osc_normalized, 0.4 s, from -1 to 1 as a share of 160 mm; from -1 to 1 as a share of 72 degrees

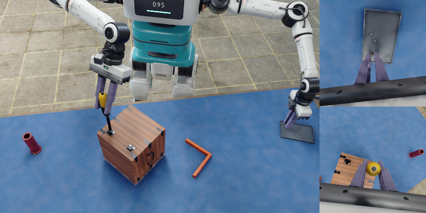R 613 -108 352, 43 -18 -89, -37 -93 0, 30. L 315 642 32, 0 0 -100, 98 19 0, 12. Base. Camera 1166 181 1091, -62 -11 -78, -17 98 1

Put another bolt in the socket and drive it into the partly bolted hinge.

[0.000, 0.001, -0.008, 0.000, 0.000, 0.000, 1.00, 0.000, 0.000, 0.000, 0.000, 0.000, 0.000, 0.81, 0.000, 0.000, 0.000]
